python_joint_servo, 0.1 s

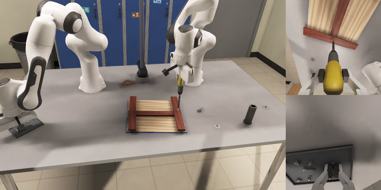R joints -13 37 -26 125 38 25 78, 454 -723 775, 1 0 -100, 53 -85 1, 2. L joints 64 -13 -33 146 -12 47 -40, 432 137 996, -1 4 -100, -99 -17 0, 34. Camera 1417 -241 1576, -82 14 -55, 16 99 2
right.servo_j([-0.219, 0.646, -0.452, 2.190, 0.671, 0.442, 1.357])
right.gripper.move(0.002)
left.servo_j([1.123, -0.224, -0.579, 2.548, -0.207, 0.813, -0.699])
left.gripper.move(0.034)

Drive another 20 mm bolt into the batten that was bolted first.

right.gripper.move(0.000)
left.servo_j([1.123, -0.215, -0.579, 2.552, -0.205, 0.801, -0.698])
left.gripper.move(0.000)
